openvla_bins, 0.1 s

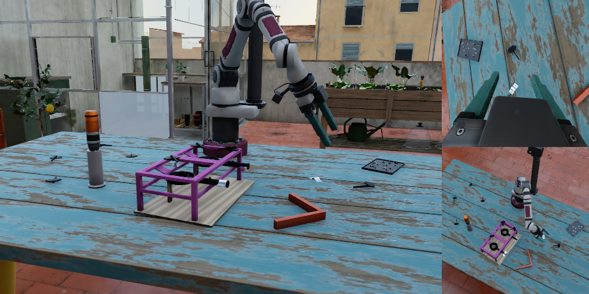R 294 -37 1007, 53 78 32, -46 59 -67, 62. Camera 364, 1 -97 -24

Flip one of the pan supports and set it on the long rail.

136 139 132 118 116 112 188
